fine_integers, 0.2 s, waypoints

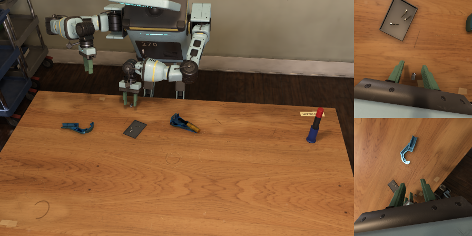R 466 -300 1032, 33 0 -94, -70 -67 -25, 40. L 464 -108 818, 33 -4 -94, -15 -99 -1, 46. Base. Camera 1944 378 2157, -72 -11 -69, -12 99 -3
46607,-30008,103162,-27112,12052,-4670,3959,46436,-10777,81822,30730,-2290,5244,4576,0,0,0

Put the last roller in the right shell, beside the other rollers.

46595,-29983,103186,-27106,12048,-4675,3959,46160,-11868,81690,30659,-1898,5565,4576,1,0,0
